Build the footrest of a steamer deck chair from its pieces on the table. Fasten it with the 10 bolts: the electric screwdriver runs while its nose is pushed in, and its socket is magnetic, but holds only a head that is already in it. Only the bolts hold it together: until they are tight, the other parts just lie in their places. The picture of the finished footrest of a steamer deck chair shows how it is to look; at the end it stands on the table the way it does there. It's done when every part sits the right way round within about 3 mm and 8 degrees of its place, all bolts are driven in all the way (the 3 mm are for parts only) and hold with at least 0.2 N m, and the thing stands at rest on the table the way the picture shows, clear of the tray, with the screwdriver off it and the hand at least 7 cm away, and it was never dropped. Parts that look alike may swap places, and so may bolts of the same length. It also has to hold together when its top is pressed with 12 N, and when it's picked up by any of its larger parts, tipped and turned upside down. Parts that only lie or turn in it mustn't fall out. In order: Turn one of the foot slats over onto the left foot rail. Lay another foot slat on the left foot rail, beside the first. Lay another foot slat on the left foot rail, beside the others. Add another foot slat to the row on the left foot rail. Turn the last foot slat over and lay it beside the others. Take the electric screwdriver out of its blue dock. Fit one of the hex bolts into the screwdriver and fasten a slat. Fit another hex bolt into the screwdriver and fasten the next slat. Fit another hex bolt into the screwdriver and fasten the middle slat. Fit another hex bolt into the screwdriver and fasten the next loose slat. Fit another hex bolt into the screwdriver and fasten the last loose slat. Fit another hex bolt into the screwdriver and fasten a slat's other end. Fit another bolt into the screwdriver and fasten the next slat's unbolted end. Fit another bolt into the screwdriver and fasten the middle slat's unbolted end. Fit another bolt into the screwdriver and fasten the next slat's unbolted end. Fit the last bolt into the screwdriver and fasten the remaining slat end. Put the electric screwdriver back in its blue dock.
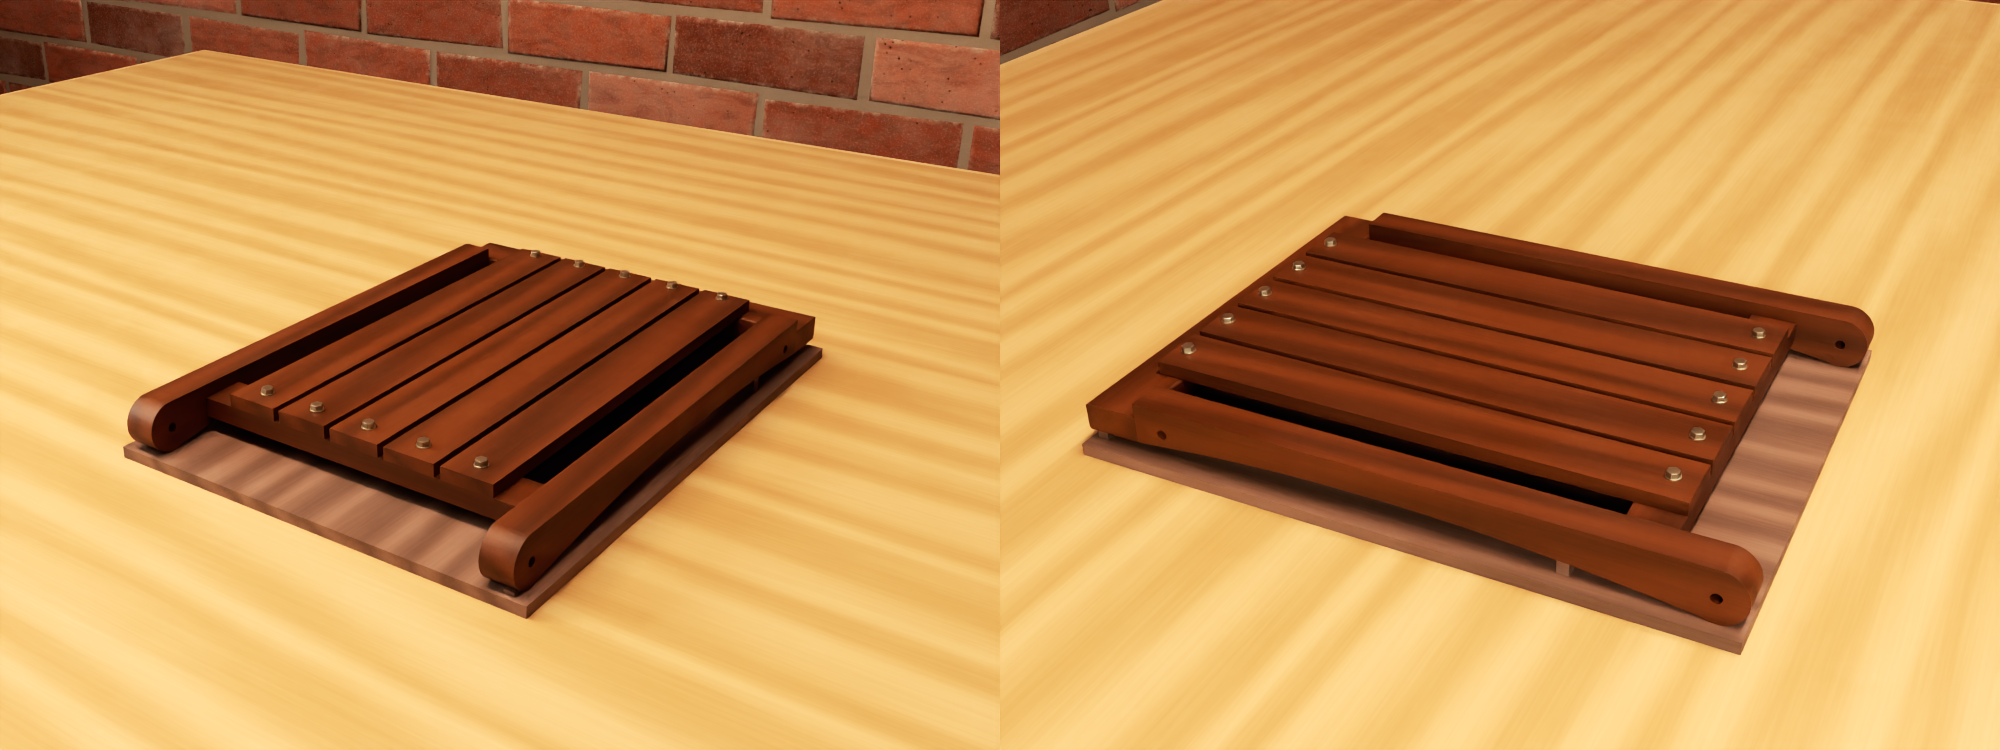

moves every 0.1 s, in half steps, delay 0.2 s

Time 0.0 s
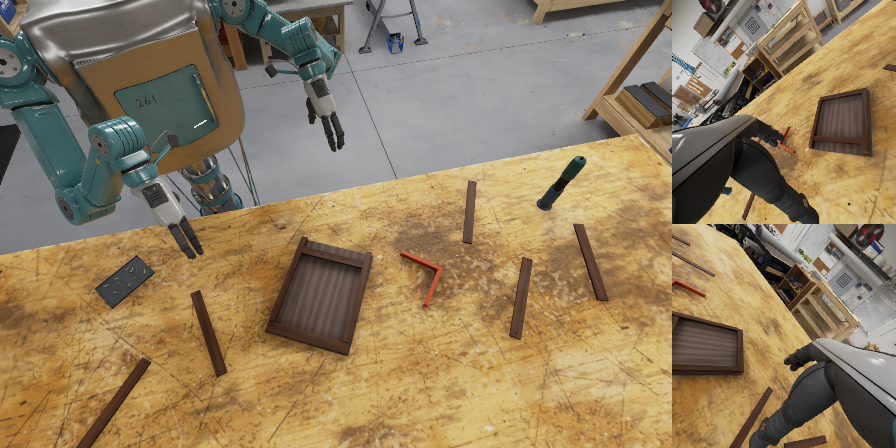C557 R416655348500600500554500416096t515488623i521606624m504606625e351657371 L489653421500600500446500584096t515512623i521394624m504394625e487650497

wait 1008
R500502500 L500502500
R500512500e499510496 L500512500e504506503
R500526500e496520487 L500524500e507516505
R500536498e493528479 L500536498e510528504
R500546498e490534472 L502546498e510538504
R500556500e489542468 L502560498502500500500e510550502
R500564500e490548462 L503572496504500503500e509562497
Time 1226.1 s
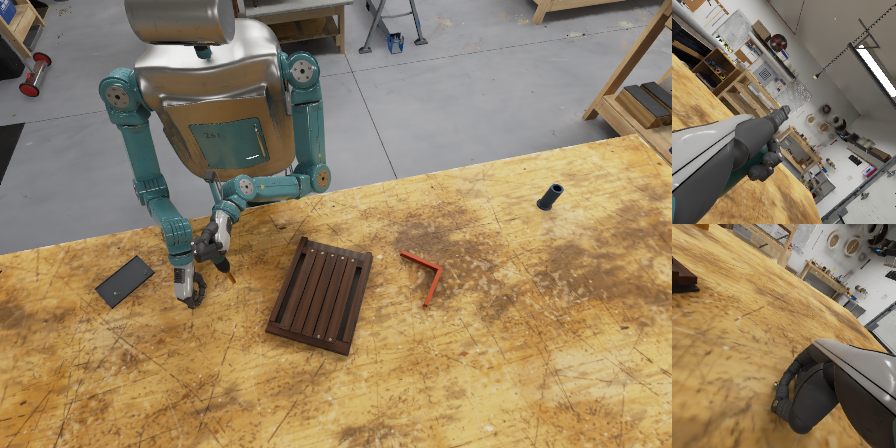C557 R396738343515599497481500402000t518539606i519552608m506544567e347710422 L416657333423494436436504577000t565405580i522467567m505471564e477703426

Rm500500501
hold
Rm500500501
hold
hold
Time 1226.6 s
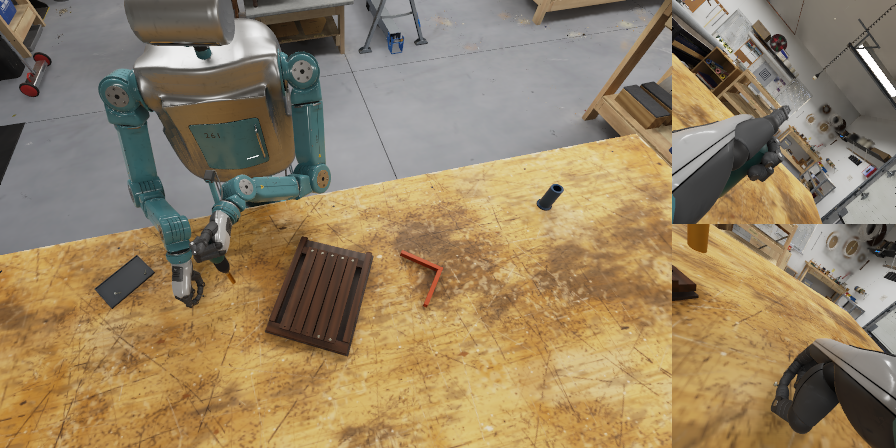C557 R396736343515599497481500402000t518539606i519552608m507544568e345709421 L416657333423494436436504577000t565405580i522467567m505471564e477703426

Rm500500501
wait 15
Rt501501500
hold
hold
hold
hold
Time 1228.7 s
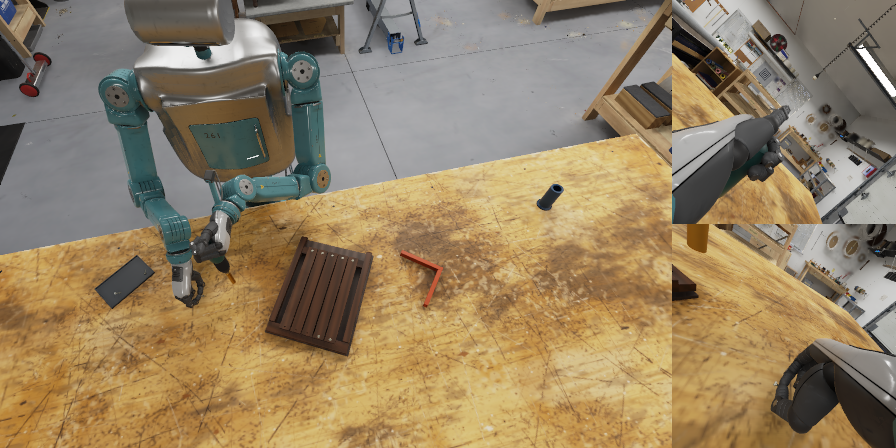C557 R396736343515599497481500402000t518539606i519552608m507543569e345709421 L416657333423494436436504577000t565405580i522467567m505471564e477703426

hold
hold
hold
hold
Rt500501499
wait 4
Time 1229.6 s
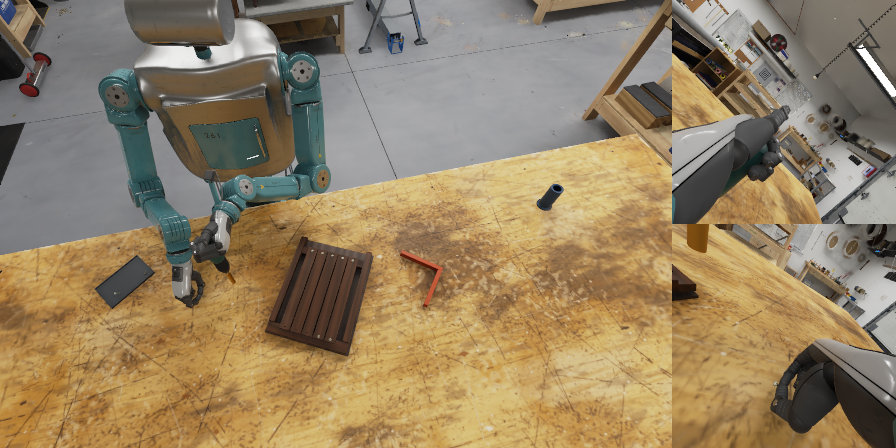C557 R396736343515599497481500402000t518539606i519552608m507543569e345709421 L416657333423494436436504577000t565405580i522467567m505471564e477703426

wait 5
R500496500 L500498502
R500492500 L497496504500504498500
R502486500498500498500 L497492508502506498500
R504480503499498494500 L496488512502508500500
R505476505500498486500 L493486517500510500500e521492493
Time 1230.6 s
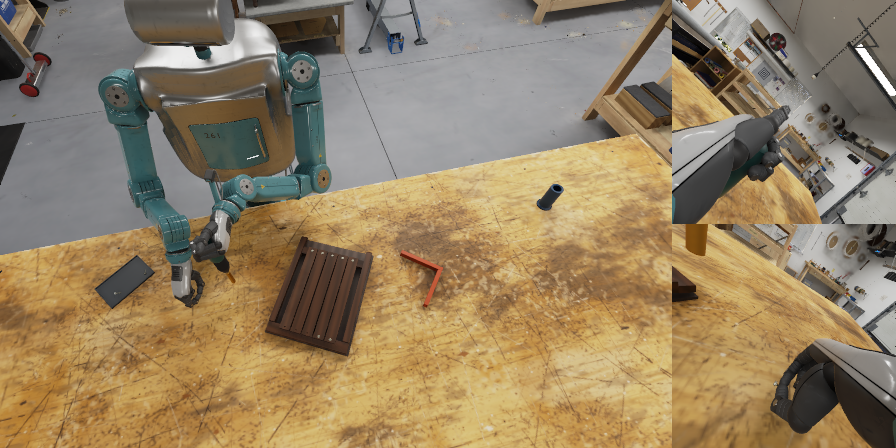C557 R396734343515599497481499402000t518539606i519552608m507543569e345709421 L415657334422495438437504578000t565405580i522467567m505471564e478702426

R509476506499498480500 L491486521500512498500
R513476506498498475500 L490484523500514498500
R515478507499496471500 L490482523502516498500
R517482507499496467500 L491482521502516498500
R519486507498496465500 L491484519500514498500
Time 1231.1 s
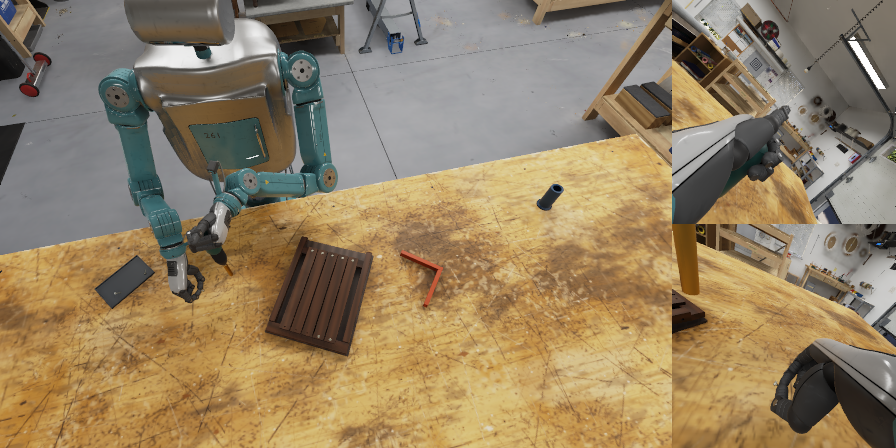C557 R399728344534594496484502401000t518539606i519552608m507543569e344710424 L413653339415494447447504585000t565405580i522467567m505471564e484700424

R519488509498496465500 L491484521500514500500
R517486509497496467500 L490484523500514498500e526486490
R517486509498496465500 L490484523500514498500
R519488509498496463500 L491486521500514498500
R521488509498496463500 L493490519500512498500
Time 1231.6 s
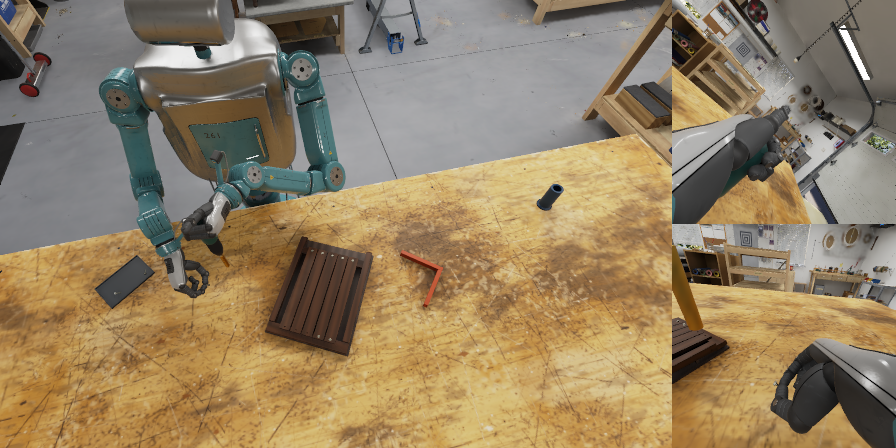C557 R405724346561579496489504401000t518539606i519552608m507543569e342712431 L410649345409494458458504591000t565405580i522467567m505471564e489697422

R521486509498494465500t499501500 L496494513500508498500
R521488509497494467500 L497500508502506500500
R519488507498496465500 L497504504
R519488509500496465500 L500504502500502498500
R519488507500496465500 Le506496499
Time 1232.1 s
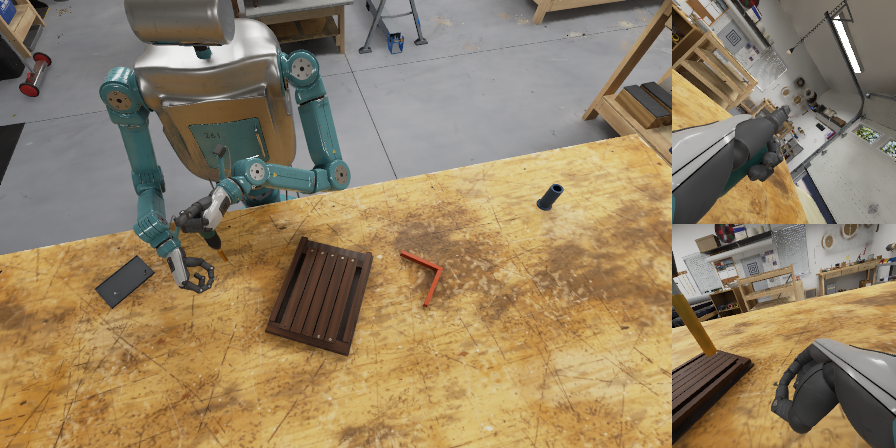C557 R411719349583555498495504400000t517539606i519552608m507543569e341714437 L408648349407494465465503593000t565405580i522467567m505471564e492696422

R521488508498496465500
R523488510498496465500
R523488510498496465500
R521488509498496465500
R521490508498496465500
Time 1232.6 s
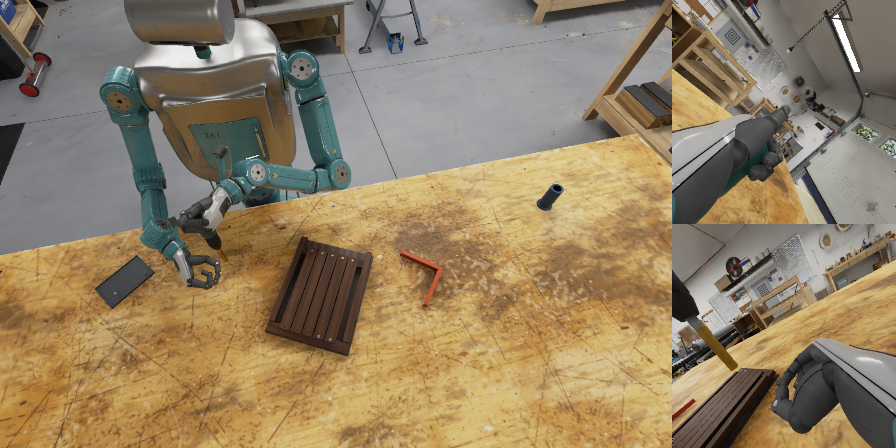C557 R418715351596526501500504400000t517539606i519552608m507544569e340714440 L409649349406495465465503594000t565405580i522467567m505471564e492696422

R523490508500496465500
R523488508500496465500e518504501
R523486508498496465500e526506502
R519484507497496469500e532506503
R517480507498496473500e532504503
